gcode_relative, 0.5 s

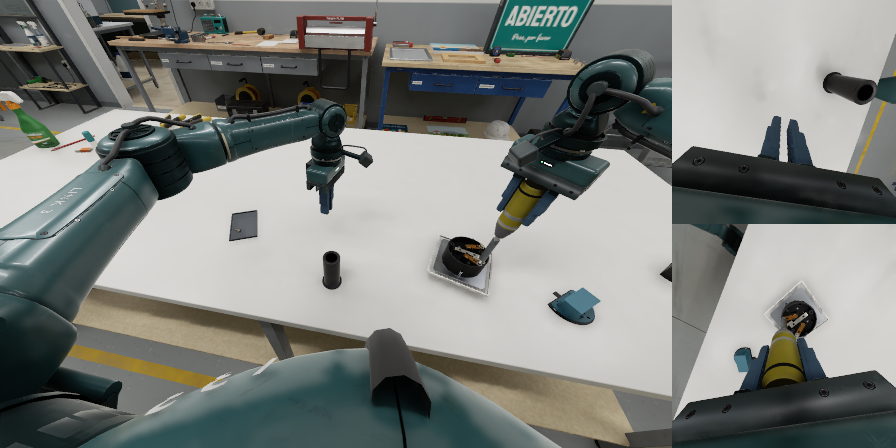R 488 -249 228, 0 0 -100, 71 71 0, 37. L 547 120 127, -12 1 -99, -97 20 12, 11. Base. Camera 109 15 521, 69 13 -71, 18 -98 0

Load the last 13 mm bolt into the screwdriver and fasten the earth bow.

T1 G91 G1 X-0.6 Y-0.4 Z-3.8 A0.0 B0.0 C0.0 S0.0
